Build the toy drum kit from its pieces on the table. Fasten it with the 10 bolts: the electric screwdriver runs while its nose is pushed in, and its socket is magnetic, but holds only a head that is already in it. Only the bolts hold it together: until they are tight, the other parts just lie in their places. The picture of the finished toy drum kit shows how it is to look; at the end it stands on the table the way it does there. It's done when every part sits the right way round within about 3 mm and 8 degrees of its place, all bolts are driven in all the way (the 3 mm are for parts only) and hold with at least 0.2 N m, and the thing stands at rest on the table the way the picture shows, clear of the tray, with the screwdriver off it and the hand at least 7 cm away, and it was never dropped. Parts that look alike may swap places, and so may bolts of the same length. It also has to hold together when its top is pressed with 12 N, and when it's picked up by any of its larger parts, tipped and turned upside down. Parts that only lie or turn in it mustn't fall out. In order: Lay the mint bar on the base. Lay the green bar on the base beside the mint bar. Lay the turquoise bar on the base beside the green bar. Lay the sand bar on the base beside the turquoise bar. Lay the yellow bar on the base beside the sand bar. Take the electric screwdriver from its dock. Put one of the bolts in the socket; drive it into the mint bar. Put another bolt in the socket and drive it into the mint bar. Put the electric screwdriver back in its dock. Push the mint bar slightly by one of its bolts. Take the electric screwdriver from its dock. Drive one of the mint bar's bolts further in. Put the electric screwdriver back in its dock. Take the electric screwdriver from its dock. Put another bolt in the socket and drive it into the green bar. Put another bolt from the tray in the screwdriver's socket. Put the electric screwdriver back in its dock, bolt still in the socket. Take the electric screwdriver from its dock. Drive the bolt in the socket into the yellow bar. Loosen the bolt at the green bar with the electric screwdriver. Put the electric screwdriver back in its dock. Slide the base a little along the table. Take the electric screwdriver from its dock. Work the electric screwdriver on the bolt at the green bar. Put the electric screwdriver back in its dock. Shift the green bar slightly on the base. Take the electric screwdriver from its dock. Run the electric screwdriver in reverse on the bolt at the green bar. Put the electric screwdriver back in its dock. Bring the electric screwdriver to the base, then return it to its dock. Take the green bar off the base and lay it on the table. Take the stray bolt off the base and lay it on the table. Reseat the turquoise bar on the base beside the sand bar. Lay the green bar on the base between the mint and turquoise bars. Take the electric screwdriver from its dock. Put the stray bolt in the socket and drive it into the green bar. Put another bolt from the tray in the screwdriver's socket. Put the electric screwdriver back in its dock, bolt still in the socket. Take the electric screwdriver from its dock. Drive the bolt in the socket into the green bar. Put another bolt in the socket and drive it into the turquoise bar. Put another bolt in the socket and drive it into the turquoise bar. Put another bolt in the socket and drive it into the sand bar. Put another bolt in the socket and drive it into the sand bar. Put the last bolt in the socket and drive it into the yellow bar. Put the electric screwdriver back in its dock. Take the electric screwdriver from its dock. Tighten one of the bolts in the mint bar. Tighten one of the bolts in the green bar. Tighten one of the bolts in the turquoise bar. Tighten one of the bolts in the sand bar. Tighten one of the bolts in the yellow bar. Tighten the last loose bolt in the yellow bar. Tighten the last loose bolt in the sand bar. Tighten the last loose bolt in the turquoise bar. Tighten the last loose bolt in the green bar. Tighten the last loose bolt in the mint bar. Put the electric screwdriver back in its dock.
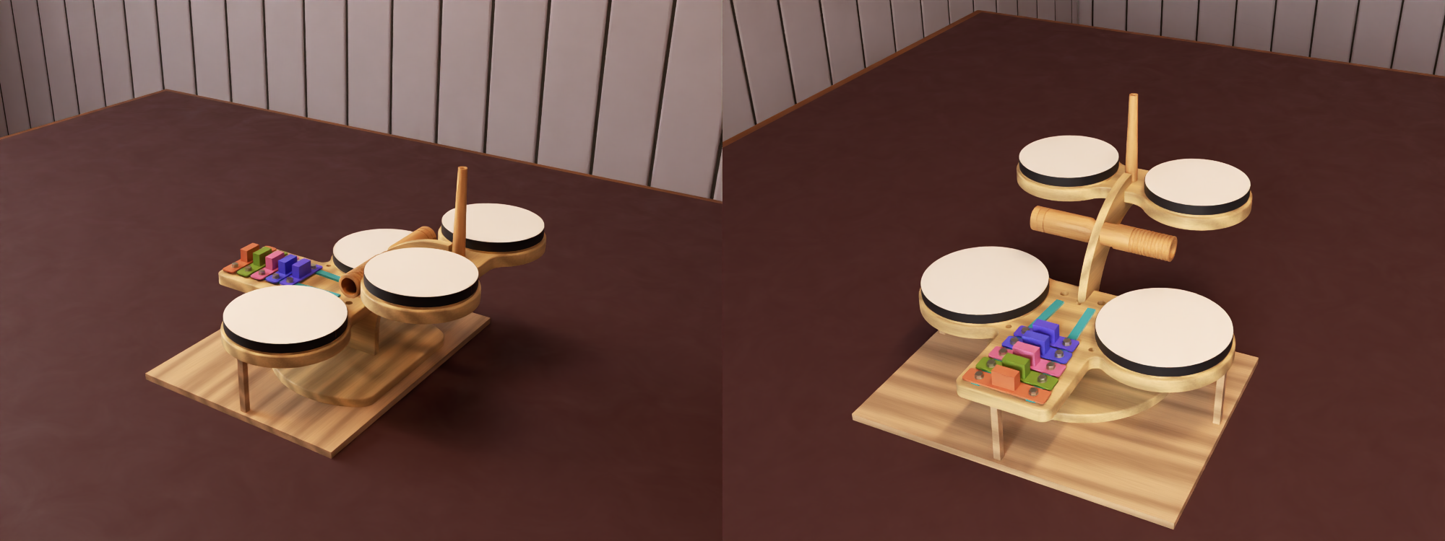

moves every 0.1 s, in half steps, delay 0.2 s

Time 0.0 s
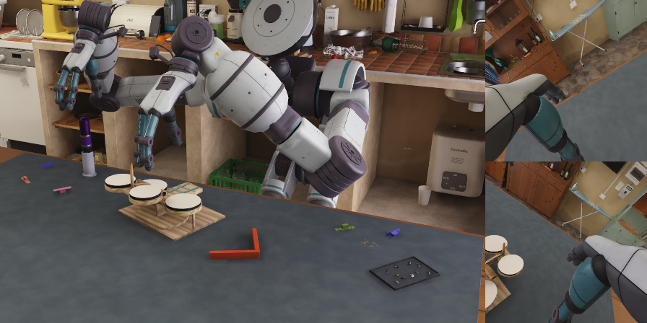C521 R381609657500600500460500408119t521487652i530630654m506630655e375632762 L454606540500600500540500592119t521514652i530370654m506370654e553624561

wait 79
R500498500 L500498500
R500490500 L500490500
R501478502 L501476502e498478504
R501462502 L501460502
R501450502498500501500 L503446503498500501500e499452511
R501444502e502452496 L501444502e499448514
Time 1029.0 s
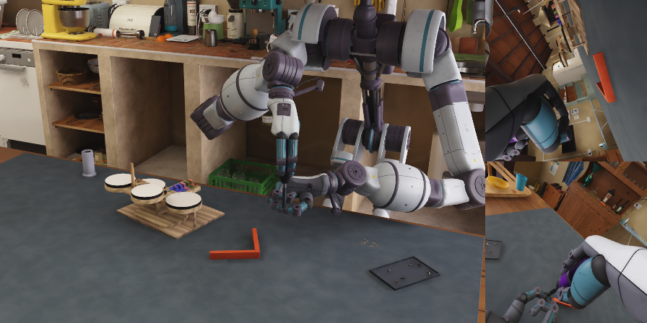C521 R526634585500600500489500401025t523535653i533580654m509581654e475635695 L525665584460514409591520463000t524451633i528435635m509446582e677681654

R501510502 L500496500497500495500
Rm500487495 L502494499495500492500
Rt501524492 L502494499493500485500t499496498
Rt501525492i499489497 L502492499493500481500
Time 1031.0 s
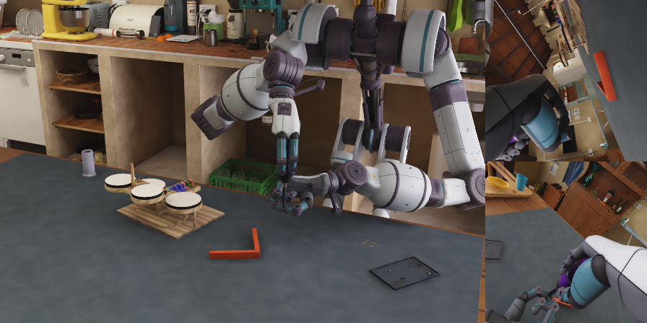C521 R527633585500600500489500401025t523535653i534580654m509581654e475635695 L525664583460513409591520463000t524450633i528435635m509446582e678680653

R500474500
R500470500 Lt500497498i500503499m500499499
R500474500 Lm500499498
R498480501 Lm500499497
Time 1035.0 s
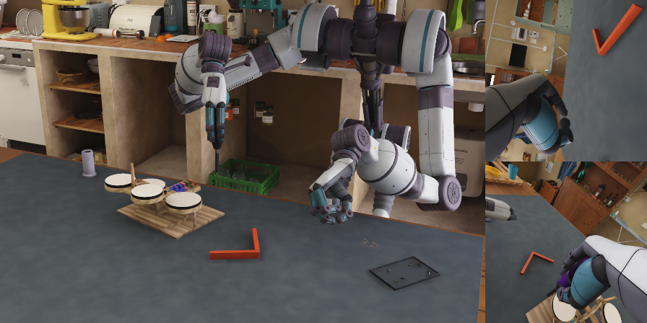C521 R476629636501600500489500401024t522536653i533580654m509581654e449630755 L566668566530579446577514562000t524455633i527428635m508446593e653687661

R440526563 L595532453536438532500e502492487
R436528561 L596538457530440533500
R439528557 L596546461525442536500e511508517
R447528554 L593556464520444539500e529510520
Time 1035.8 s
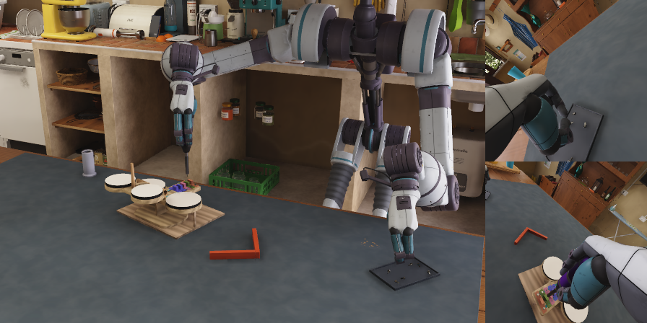C521 R455640657501600500489500401024t522536653i533580654m509581654e448616793 L600685553504600495508505600000t524455633i527428635m508446593e656689664

R493504507 L518510491501488509500
hold
L502500499
hold
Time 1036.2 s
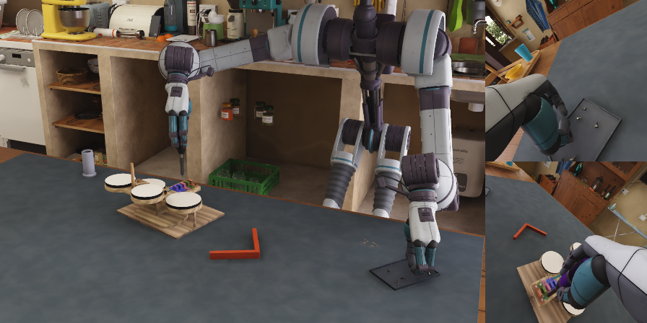C521 R452642659501600500489500401024t522536653i533580654m509581654e448614796 L605688550496600497496503600000t524455633i527428635m508446593e657690665

hold
hold
hold
hold
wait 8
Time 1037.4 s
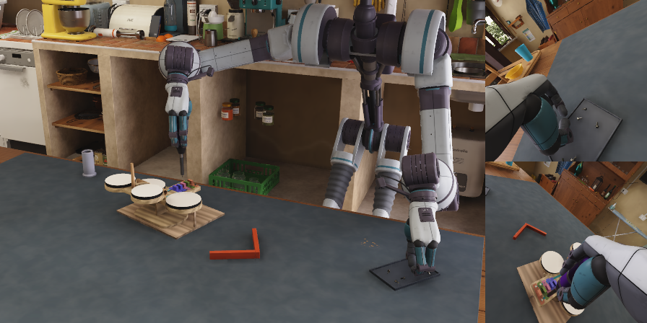C521 R452642659501600500489500401024t522536653i533580654m509581654e448614796 L605689550497600497496503600000t524455633i527428635m508446593e657690665

hold
Rt502524492
R500502500
R499508498
R498514497
R497516495t501524492
R498512497
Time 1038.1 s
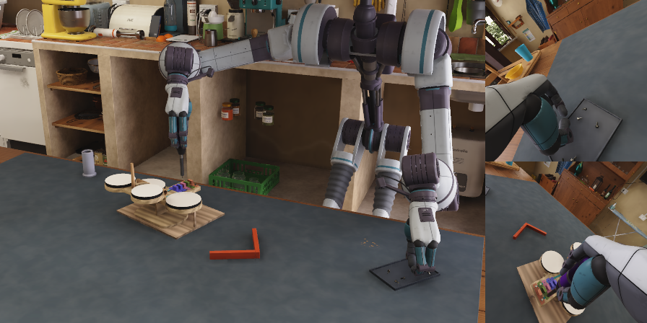C521 R452643659501600500489501401024t523536653i533580654m509581654e448615795 L605689550497600497496503600000t524455633i527428635m508446593e657690665

R501508497
R501502497
hold
hold
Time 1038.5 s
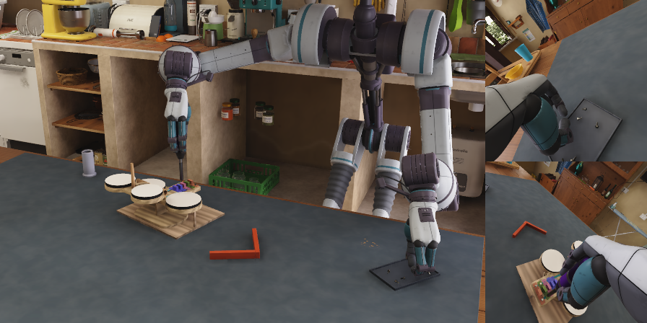C521 R452646658501600500489501401024t523536653i533580654m509581654e448616795 L605689550497600497496503600000t524455633i527428635m508446593e657690665

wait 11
R501500502
hold
R500500500
R500500500
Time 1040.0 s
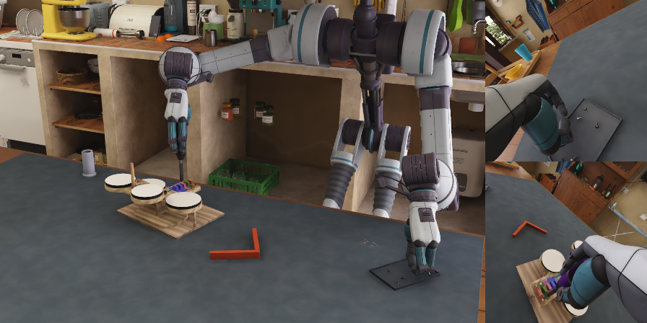C521 R452646658501600500489500401024t523536653i533580654m509581654e448616795 L605689550497600497496503600000t524455633i527428635m508446593e657690665

hold
R501500502
R501500502m500487495
R501502502
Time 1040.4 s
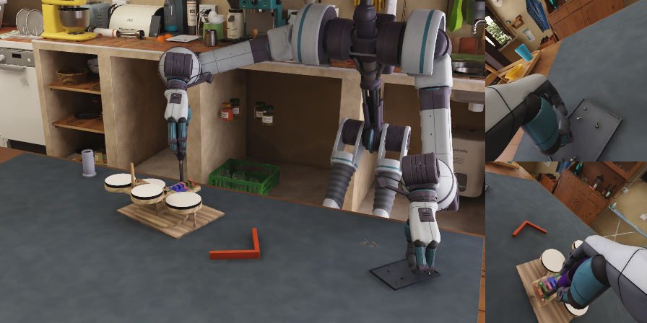C521 R452647658501600500489500401024t523536653i533580654m509581654e448616795 L605689550497600497496503600000t524455633i527428635m508446593e657690665

R499500503
R498500501
R497500499
R498500497
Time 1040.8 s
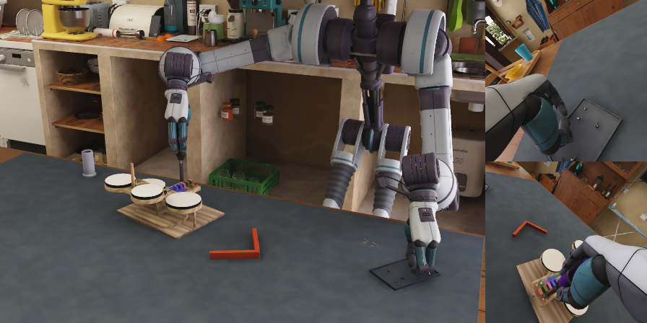C521 R452647658501600500489500401024t523536653i533580654m509581654e448616796 L605689550497600497496503600000t524455633i527428635m508446593e657690665

hold
R501500497
R503500498
hold
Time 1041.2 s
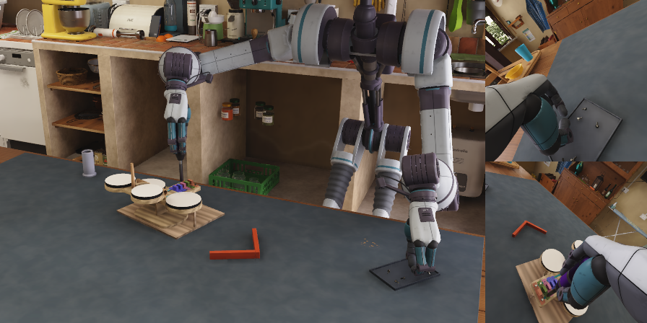C521 R451647658501600500489501401024t523536653i533580654m509581654e448617795 L605689550497600497496503600000t524455633i527428635m508446593e657690665

R504498500
R504496502
R502496503
R500498504
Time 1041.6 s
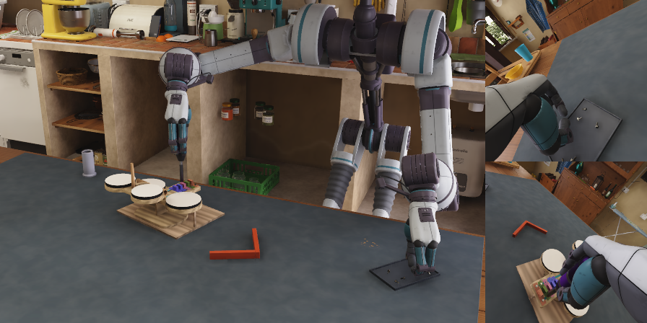C521 R452647658501600500489501401025t523536653i533580654m509581654e448617795 L605689550497600497496503600000t524455633i527428635m508446593e657690665

R500500504
R498502504
hold
R497500499
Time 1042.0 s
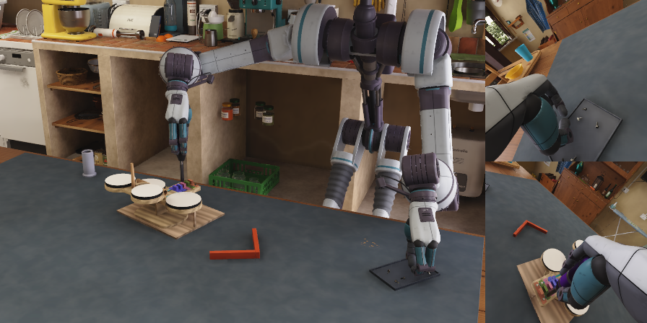C521 R452647659501600500489500401025t523536653i533580654m509581654e448616796 L605689550497600497496503600000t524455633i527428635m508446593e657690665

hold
R501500497
R503500498
hold
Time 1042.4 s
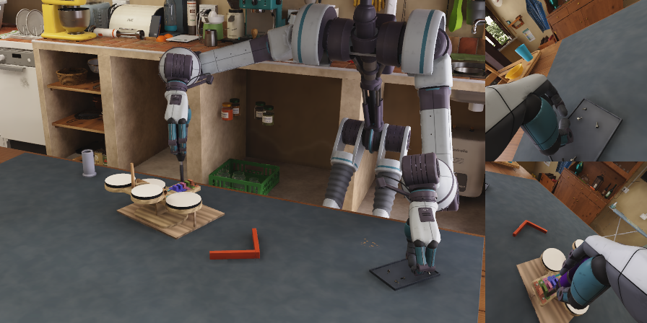C521 R452648658501600500489500401025t523536653i533580654m509581654e448616796 L605689550497600497496503600000t524455633i527428635m508446593e657690665

R504498500
hold
R504500502
hold
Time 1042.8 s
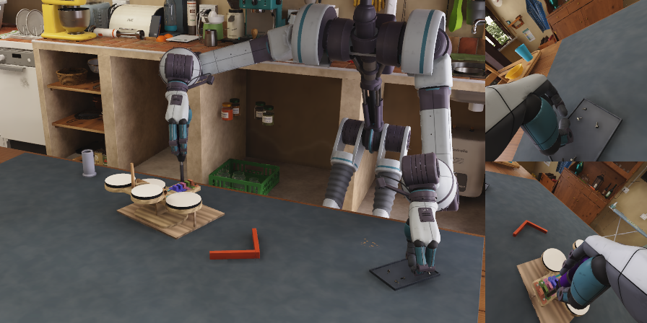C521 R452648658501600500489500401025t523536653i533580654m509581654e448617795 L605689550497600497496503600000t524455633i527428635m508446593e657690665

R500500504499500498500
hold
R497500502
R497500499
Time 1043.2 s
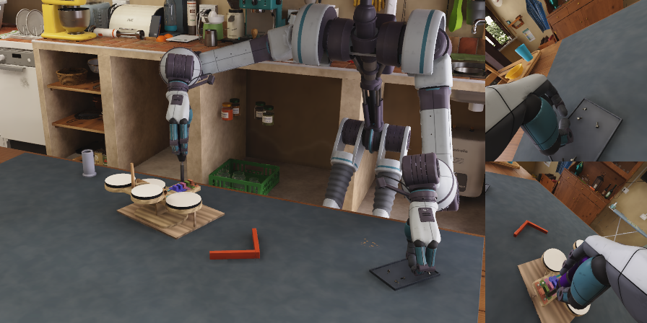C521 R453648659502600500489500401025t523536653i533580654m509581654e449616797 L605689550497600497496503600000t524455633i527428635m508446593e657690665

R499500498
hold
hold
hold
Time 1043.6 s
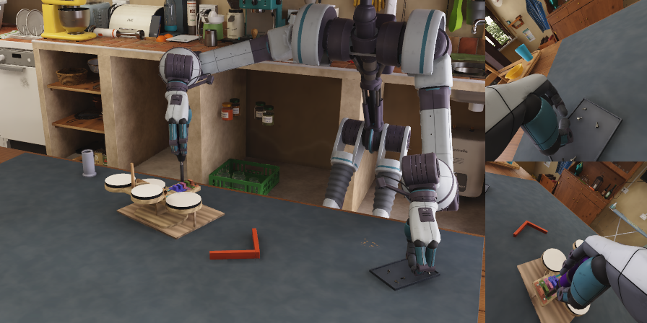C521 R452648659502600500489500401025t523536653i533580654m509581654e449616796 L605689550497600497496503600000t524455633i527428635m508446593e657690665

hold
hold
Re497484502
hold
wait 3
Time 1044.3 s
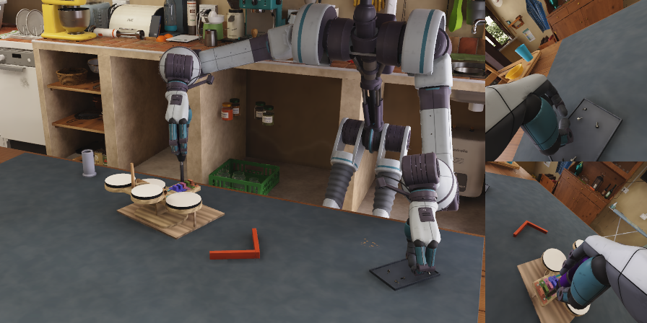C521 R452648659502600500489500401025t523536653i533580654m509581654e448614797 L605689550497600497496503600000t524455633i527428635m508446593e657689665

hold
hold
hold
hold
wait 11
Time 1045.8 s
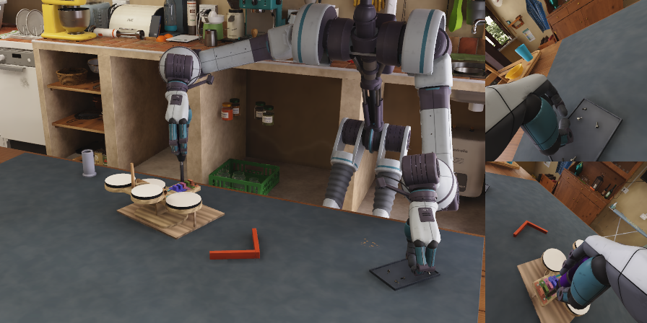C521 R452648659502600500489500401025t523536653i533580654m509581654e448614797 L605689550497600497496503600000t524455633i527428635m508446593e657689665

hold
hold
hold
hold
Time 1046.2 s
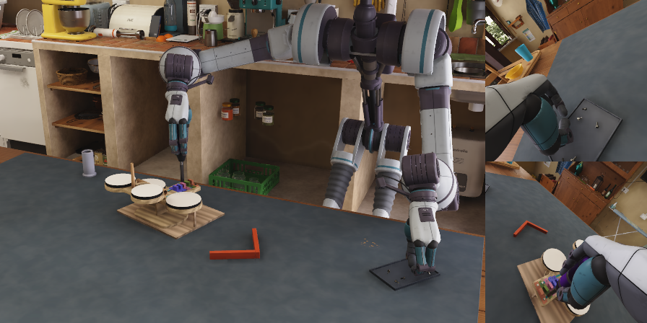C521 R452648659502600500489500401025t523536653i533580654m509581654e448614797 L605689550497600497496503600000t524455633i527428635m508446593e657689665

R499504498
R499508498
R499512498
R499512498
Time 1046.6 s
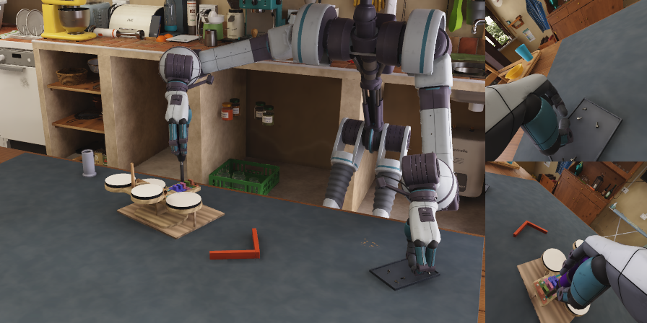C521 R452648658502600500489500401025t523536653i533580654m509581654e448614796 L605689550497600497496503600000t524455633i527428635m508446593e657689665

R499510498i498490497
Rt510526492i498493498m499484494
R497510499t515526493
Rt517526493i499496499
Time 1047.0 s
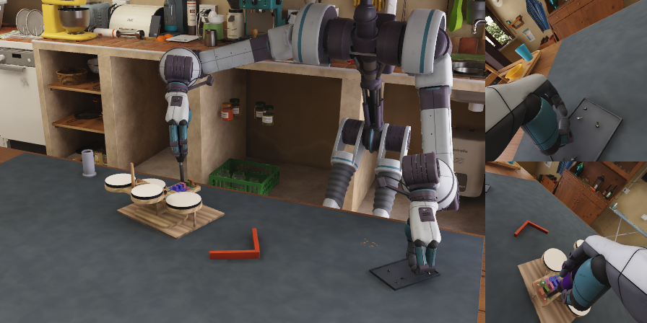C521 R452649658502600500490500400024t512535652i533575653m511584654e448615796 L605689550497600497496503600000t524455633i527428635m508446593e657689665

R500508500t509527492i498492498
R502508499t504527491i498490497
Rt500526491
Rt500525492m499487495
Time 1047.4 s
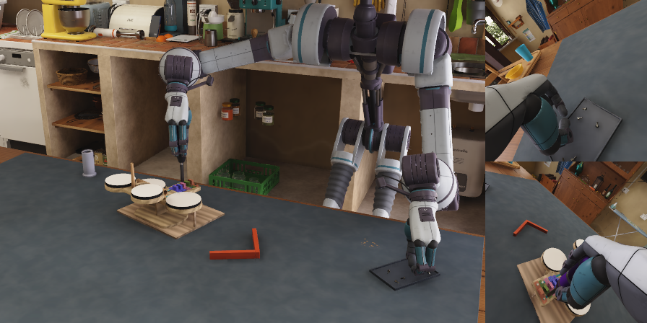C521 R452649658501600500489500401025t526535653i533580654m510581654e448615796 L605689550497600497496503600000t524455633i527428635m508446593e657689665

R500506500t500526492
R500502500t500527491i498488496m499486494
R500500500t499527491
R500500500
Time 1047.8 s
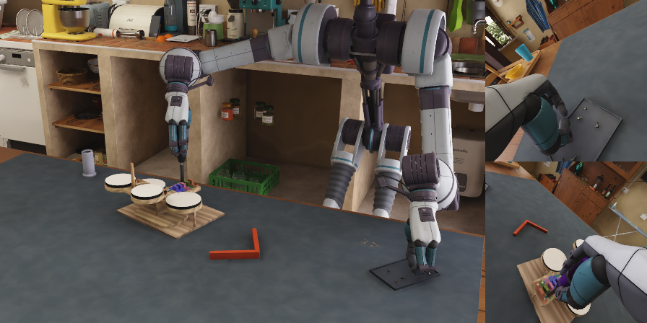C521 R452648658501600500489500401025t525535653i533580654m509581654e448614796 L605689550497600497496503600000t524455633i527428635m508446593e657689665

R500500500
R500498500t500528491m499485494
R500498500
R500498500
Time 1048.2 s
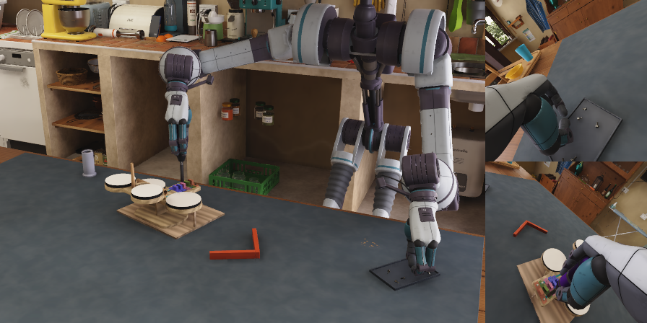C521 R452648659502600500489500401025t525535653i532580654m509581654e448614796 L605689550497600497496503600000t524455633i527428635m508446593e657689665

R500494500t499527491
R502494499
R502494499i499489497m500486494
hold
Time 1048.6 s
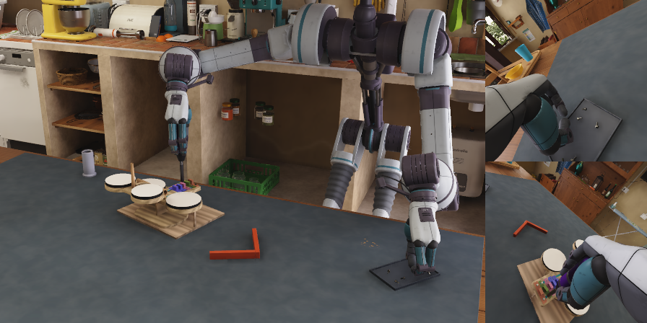C521 R452647658502600500489500401025t524535653i532580654m509581654e448614796 L605689550497600497496503600000t524455633i527428635m508446593e657689665

R500494500
Rt499526491
hold
hold
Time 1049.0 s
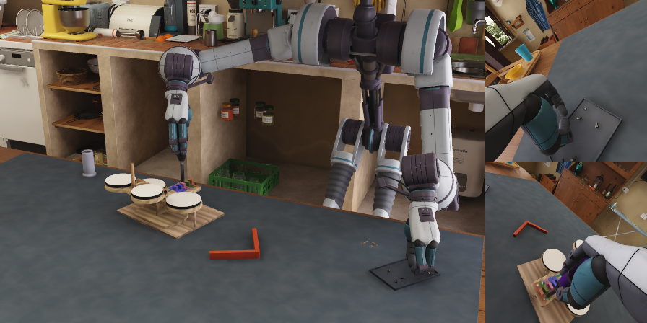C521 R452647659502600500489500401025t524535653i533580654m509582654e448614796 L605689550497600497496503600000t524455633i527428635m508446593e657689665

Rt499526492
hold
Ri499490497
Rt500525492
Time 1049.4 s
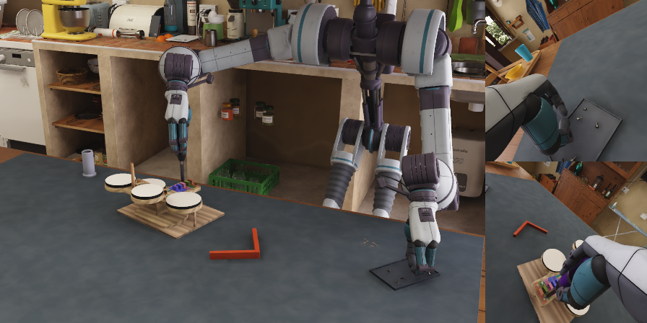C521 R452647658502600500489500401025t523535653i533579654m509582654e448614796 L605689550497600497496503600000t524455633i527428635m508446593e657689665

Ri498491497m499486494
Rt500524492
hold
Rt500525492
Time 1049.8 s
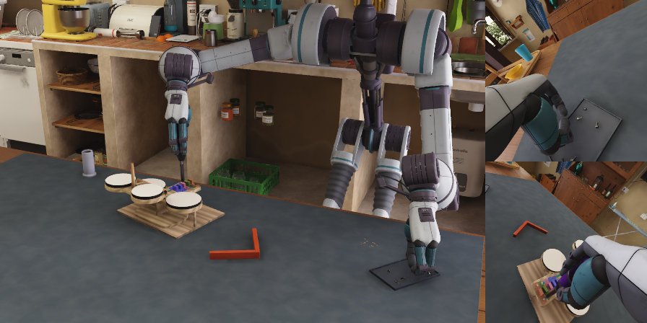C521 R452647658502600500489500401025t523535653i533579654m509582654e448614796 L605689550497600497496503600000t524455633i527428635m508446593e657689665

Rt500526491m500485493
hold
hold
Ri499490497
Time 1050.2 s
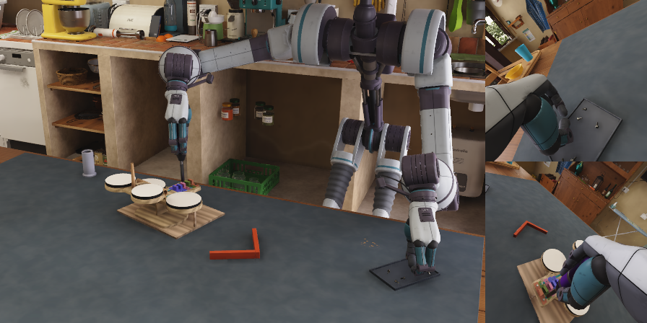C521 R452647658502600500489500401025t523535653i533579654m510582654e448614796 L605689550497600497496503600000t524455633i527428635m508446593e657689665

hold
Rt500526491
hold
hold
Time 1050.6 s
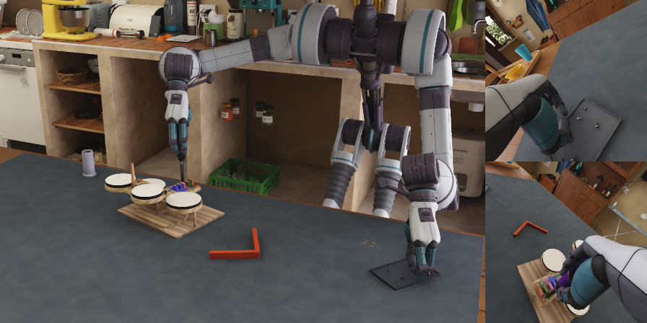C521 R452647658502600500489500401025t523535653i533579654m510582654e448614796 L605689550497600497496503600000t524455633i527428635m508446593e657689665

hold
hold
hold
hold
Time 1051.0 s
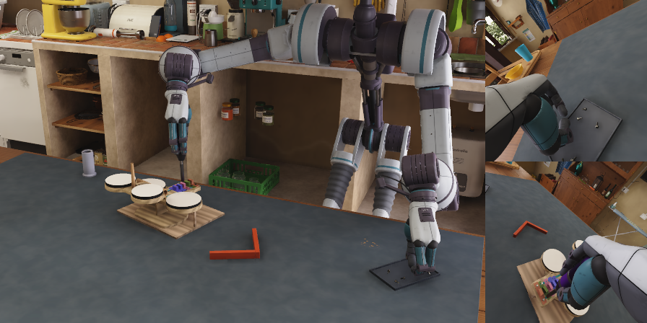C521 R452647658502600500489500401025t522535653i533579654m510582654e448614796 L605689550497600497496503600000t524455633i527428635m508446593e657689665

hold
hold
hold
hold
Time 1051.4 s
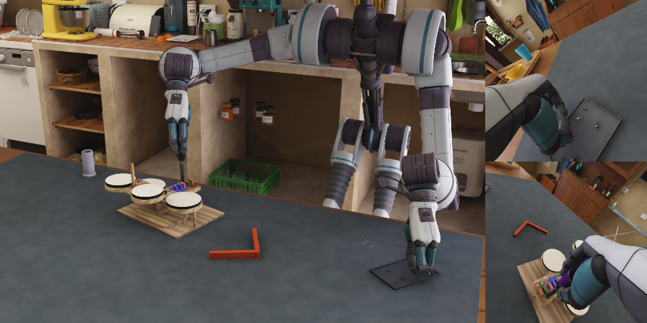C521 R452647658502600500489500401025t522535653i533579654m510582654e448614796 L605689550497600497496503600000t524455633i527428635m508446593e657689665

hold
Rm499484493
hold
hold
